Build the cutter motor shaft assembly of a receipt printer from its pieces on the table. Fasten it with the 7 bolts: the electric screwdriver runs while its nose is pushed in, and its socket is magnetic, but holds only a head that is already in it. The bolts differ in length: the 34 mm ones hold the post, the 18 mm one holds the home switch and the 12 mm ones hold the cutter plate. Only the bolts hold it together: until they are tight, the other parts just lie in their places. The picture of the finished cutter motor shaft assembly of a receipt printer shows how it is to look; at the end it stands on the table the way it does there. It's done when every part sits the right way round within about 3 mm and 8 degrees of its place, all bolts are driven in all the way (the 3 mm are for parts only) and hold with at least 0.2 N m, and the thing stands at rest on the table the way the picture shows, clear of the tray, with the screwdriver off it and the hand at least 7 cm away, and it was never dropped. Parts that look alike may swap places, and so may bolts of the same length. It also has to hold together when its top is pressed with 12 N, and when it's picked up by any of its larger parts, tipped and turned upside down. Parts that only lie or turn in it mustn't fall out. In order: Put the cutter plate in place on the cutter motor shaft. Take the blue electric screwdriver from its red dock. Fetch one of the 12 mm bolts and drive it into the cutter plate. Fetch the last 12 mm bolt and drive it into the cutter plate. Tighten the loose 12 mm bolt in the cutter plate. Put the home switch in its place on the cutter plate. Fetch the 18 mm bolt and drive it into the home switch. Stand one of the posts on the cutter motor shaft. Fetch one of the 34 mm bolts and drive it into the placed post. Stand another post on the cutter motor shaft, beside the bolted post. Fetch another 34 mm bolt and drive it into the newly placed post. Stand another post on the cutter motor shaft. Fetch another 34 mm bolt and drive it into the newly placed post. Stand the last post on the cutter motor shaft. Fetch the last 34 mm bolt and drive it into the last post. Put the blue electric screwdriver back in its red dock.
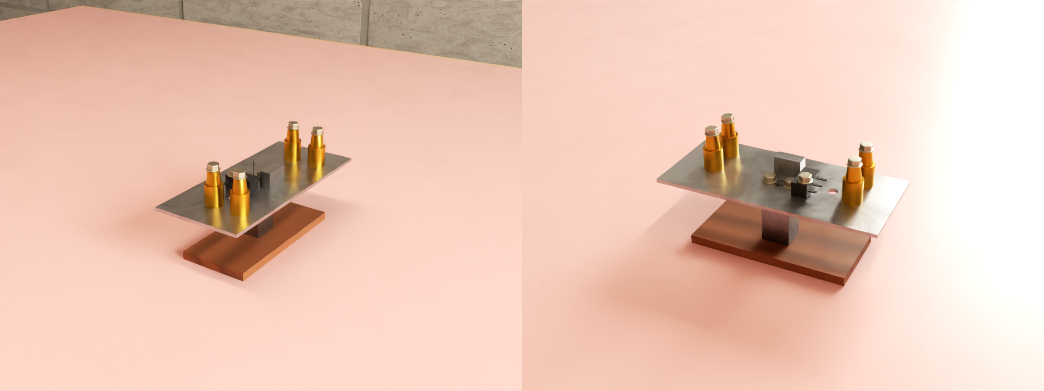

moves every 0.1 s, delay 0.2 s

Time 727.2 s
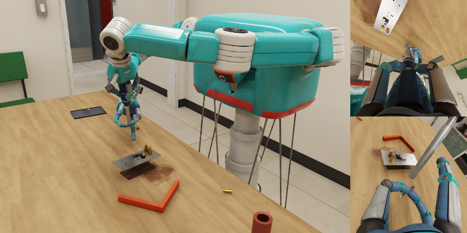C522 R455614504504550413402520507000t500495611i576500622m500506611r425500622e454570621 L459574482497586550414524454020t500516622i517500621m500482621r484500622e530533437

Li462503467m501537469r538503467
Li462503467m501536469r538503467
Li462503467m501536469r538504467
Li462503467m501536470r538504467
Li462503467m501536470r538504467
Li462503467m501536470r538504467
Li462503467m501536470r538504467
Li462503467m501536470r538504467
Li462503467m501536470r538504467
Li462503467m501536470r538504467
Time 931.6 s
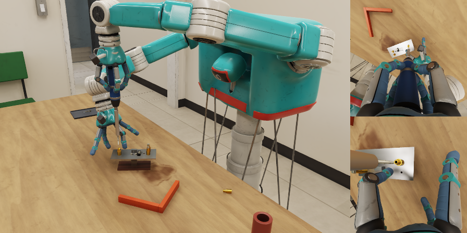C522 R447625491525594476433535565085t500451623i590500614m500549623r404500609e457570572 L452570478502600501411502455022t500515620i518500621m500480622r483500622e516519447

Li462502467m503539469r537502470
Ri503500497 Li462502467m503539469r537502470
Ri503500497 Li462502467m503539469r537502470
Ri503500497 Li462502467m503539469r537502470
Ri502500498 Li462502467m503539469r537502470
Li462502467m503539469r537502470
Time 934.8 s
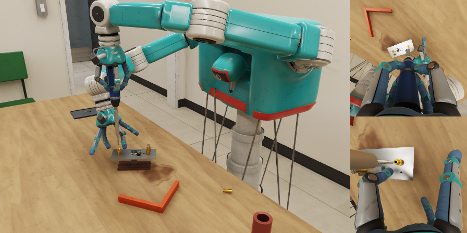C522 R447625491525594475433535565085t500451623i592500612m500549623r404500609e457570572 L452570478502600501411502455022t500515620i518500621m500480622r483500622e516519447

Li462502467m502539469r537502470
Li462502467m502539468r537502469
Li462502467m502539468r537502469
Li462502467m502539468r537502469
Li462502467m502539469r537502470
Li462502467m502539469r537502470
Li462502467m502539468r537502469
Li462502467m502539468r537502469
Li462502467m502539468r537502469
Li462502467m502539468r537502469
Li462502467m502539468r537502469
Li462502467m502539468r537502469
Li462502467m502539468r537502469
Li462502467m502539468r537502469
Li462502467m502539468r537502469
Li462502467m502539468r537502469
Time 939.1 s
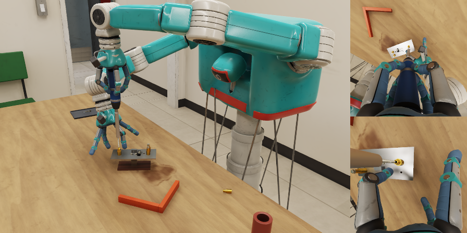C522 R447625491525594475433535565085t500451623i592500612m500549623r404500609e457570572 L452572478502600501411502455022t500515620i518500621m500480622r483500622e516519446

Li462502467m502539468r538502469
L501500501i462502467m502539468r538502469
L501501501i462502467m502539468r538502469
L501503500i462502467m502539468r538502469
L501497500i462502467m502539468r538502469
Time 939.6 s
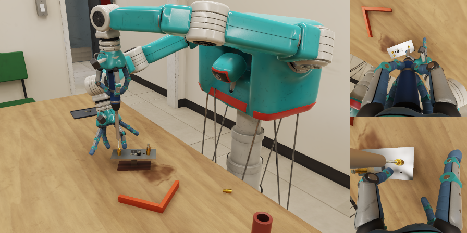C522 R447625491525594475433535565085t500451623i592500612m500549623r404500609e457570572 L452573478502600501411502455022t500515620i518500621m500480622r483500622e516520446

Li462502467m502539468r538502469
Li462502467m502539468r538502469
Li462502467m502539468r538502469
Li462502467m502539468r538502469
Li462502467m502539468r538502469
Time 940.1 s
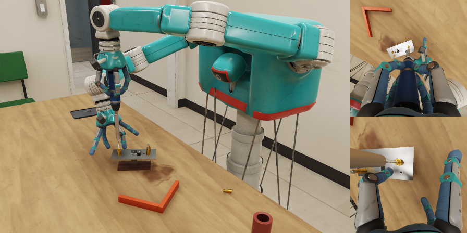C522 R447626491525594475433535565085t500451623i592500612m500549623r404500609e457570572 L452573478502600501411502455022t500515620i518500621m500480622r483500622e516520446

Li462502467m502539468r538502469
Li462502467m502539468r538502469
Li462502467m502539468r538502469
Li462502467m502539468r538502469
Li462502467m502539468r538502469
Li462502467m502539468r538502469
Li462502467m502539468r538502469
L501500501i462502467m502539468r538502469
L501502501i462502467m502539469r538502469
L501497500i462502467m502539468r538502469
L501497500i462502467m502539468r538502469
Li462502467m502539468r538502469
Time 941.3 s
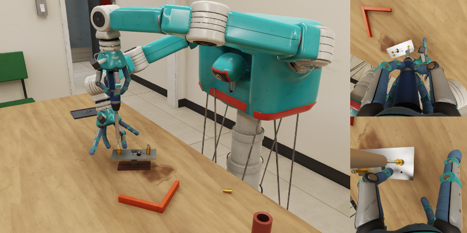C522 R447625491525594475433535565085t500451623i592500612m500549623r404500609e457569572 L452573478502600501411502455022t500515620i518500621m500480622r483500622e516520446

Li462502467m502539469r538502469
Li462502467m502539469r538502469
Li462502467m502539469r538502469
Li462502467m502539468r538502469
Li462502467m502539468r538502469
Li462502467m502539469r538502469
Li462502467m502539469r538502469
Li462502467m502539469r538502469
Li462502467m502539468r538502469
Li462502467m502539468r538502469
L501496501i462502467m502539469r538502469
L501495501i462502467m502539469r538502469
Li462502467m502539469r538502469
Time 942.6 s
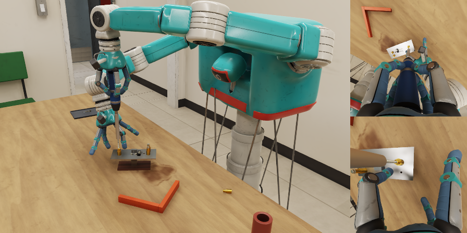C522 R447625491525594475433535565085t500451623i592500612m500549623r404500609e457570572 L452573478502600501411502455022t500515620i518500621m500480622r483500622e516520446

L501498500i462502467m502539469r538502469
L501499500i462502467m502539469r538502469
L501500500i462502467m502539469r538502469
Li462502467m502539469r538502469
L501500500i462502467m502539469r538502469
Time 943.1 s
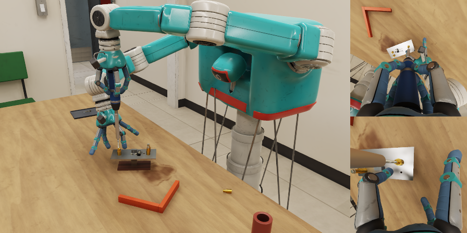C522 R447625491525594475433535565085t500451623i592500612m500549623r404500609e457570572 L452573478502600501411502455022t500515620i518500621m500480622r483500622e516520446

L501502501i462502467m502539469r538502469
L501497501i462502467m502539469r538502469
Li462502467m502539469r538502469
L501498500i462502467m502539469r538502469
Li462502468m502539469r538502469
Li462502468m502539469r538502469
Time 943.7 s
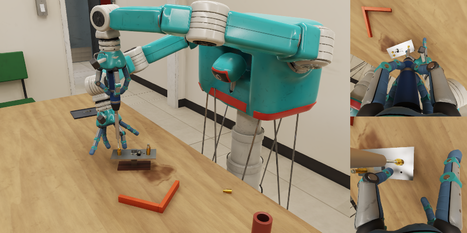C522 R447626491525594475433535565085t500451623i592500612m500549623r404500609e457570572 L452573478502600501411502455022t500515620i518500621m500480622r483500622e516520446

Li462502467m502539469r538502469
Li462502467m502539469r538502469
Li462502467m502539469r538502469
Li462502468m502539469r538502469
Li462502468m502539469r538502469
Li462502468m502539469r538502469
Li462502468m502539469r538502469
L501499501i462502468m502539469r538502469
L501501501i462502468m502539469r538502469
L501498500t501476482i462502468m502539469r538502469
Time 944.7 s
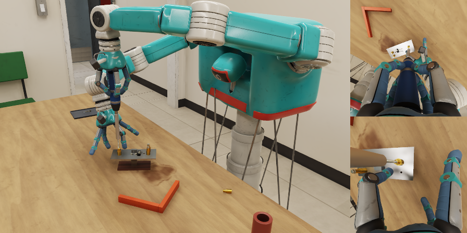C522 R447625491525594475433535565085t500451623i592500612m500549623r404500609e457570572 L452573478502600501411502455022t500515620i518500621m500480622r483500622e516520446

Li462502468m502539469r538502469
Li462502468m502539469r538502469
Li462502468m502539469r538502469
Li462502468m502539469r538502469
Li462502468m502539469r538502469
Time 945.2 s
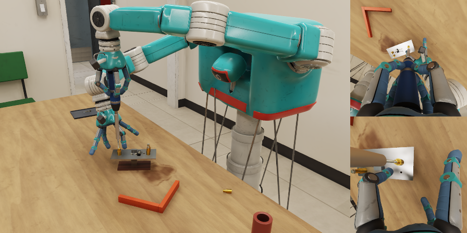C522 R447625491525594475433535565085t500451623i592500612m500549623r404500609e457570572 L452573478502600501411502455022t500515620i518500621m500480622r483500622e516520446

Li462502468m502539469r538502469
Li462502468m502539469r538502469
Li462502468m502539469r538502469
Li462502468m502539469r538502469
L501497501i462502468m502539469r538502469
L501494501i462502468m502539469r538502469
L501490500i462502468m502539469r538502469
L501489500i462502468m502539469r538502469
L502491501i462502468m502539469r538502469
L502494501i462502468m502539469r538502469
Li462502468m502539469r538502469
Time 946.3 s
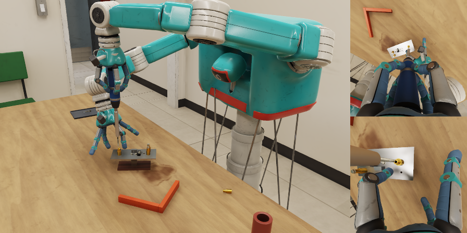C522 R447625491525594475433535565085t500451623i592500612m500549623r404500609e457570572 L452571477502600501411502455022t500515620i518500621m500480622r483500622e516519446

Li462502468m502539469r538502469
Li462502468m502539469r538502469
Li462502468m502539469r538502469
Li462502468m502539469r538502469
Li462502468m502539469r538502469
Li462502468m502539469r538502469
Li462502468m502539469r538502469
Li462502468m502539469r538502469
Li462502468m502539469r538502469
Li462502468m502539469r538502469
Li462502468m502539469r538502469
Li462502468m502539469r538502469
Li462502468m502539469r538502469
Li462502468m502539469r538502469
Li462502468m502539469r538502469
Li462502468m502539469r538502469
Li462502468m502539469r538502469
Li462502468m502539469r538502469
Li462502468m502539469r538502469
Li462502468m502539469r538502469
Li462502468m502539469r538502469
Li462502468m502539469r538502469
Li462502468m502539469r538502469
Li462502468m502539469r538502469
Li462502468m502539469r538502469
Li462502468m502539469r538502469
Li462502468m502539469r538502469
Li462502468m502539469r538502469
Li462502468m502539469r538502469
Li462502468m502539469r538502469
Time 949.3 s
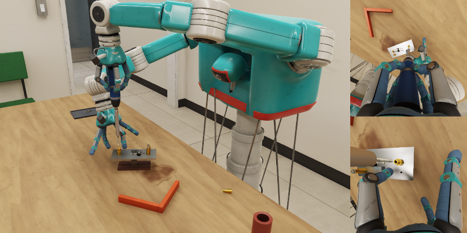C522 R447625491525594475433535565085t500451623i592500612m500549623r404500609e457570572 L452570477502600501411502455022t500515620i518500621m500480622r483500622e517518446

Li462502468m502539469r538502469
Li462502468m502539469r538502469
Li462502468m502539469r538502469
Li462502468m502539469r538502469
Li462502468m502539469r538502469
Li462502468m502539469r538502469
Li462502468m502539469r538502469
Li462502468m502539469r538502469
Li462502468m502539469r538502469
Li462502468m502539469r538502469
Li462502468m502539469r538502469
Li462502468m502539469r538502469
Li462502468m502539469r538502469
Li462502468m502539469r538502469
Li462502468m502539469r538502469
Li462502468m502539469r538502469
Li462502468m502539469r538502469
Li462502468m502539469r538502469
Li462502468m502539469r538502469
Li462502468m502539469r538502469
Li462502468m502539469r538502469
Li462502468m502539469r538502469
L501498501i462502468m502539469r538502469
L500500501i462502468m502539469r538502469
L500503501i462502468m502539469r538502469
L501503501i462502468m502539469r538502469
L502502500i462502468m502539469r538502469
